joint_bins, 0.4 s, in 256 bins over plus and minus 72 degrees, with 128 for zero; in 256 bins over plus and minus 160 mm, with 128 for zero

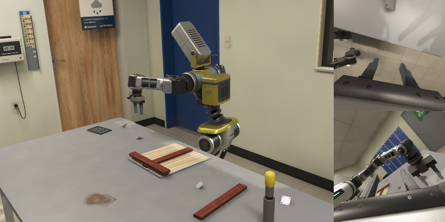R joints 73 56 -92 98 16 52 -89, 442 -74 1007, 1 98 20, 86 9 -50, 60. L joints 92 14 -107 65 -80 76 129, 539 71 828, -1 -2 -100, 98 -19 -1, 58. Torso joints 346. Base. Camera -1143 1750 1529, 62 -73 -29, -77 -63 -5

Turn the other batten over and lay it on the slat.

127 132 129 130 128 128 128 139 127 123 129 122 128 129 125 134 128 56 130 121
